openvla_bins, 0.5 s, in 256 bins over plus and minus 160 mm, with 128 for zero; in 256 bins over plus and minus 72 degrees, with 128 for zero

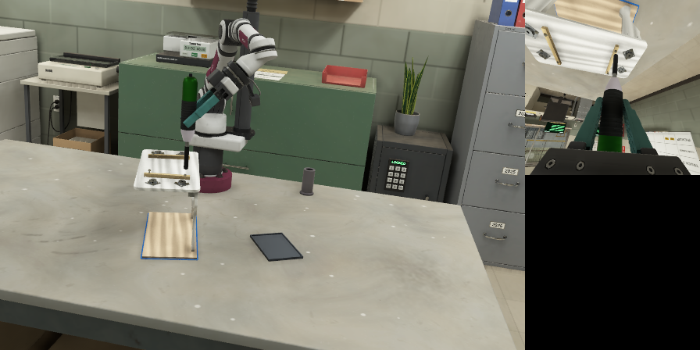R -178 -132 1369, -74 67 2, 28 33 -90, 35. Camera 669, 9 -94 -32

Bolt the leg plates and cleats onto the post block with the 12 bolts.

127 132 129 128 128 128 1
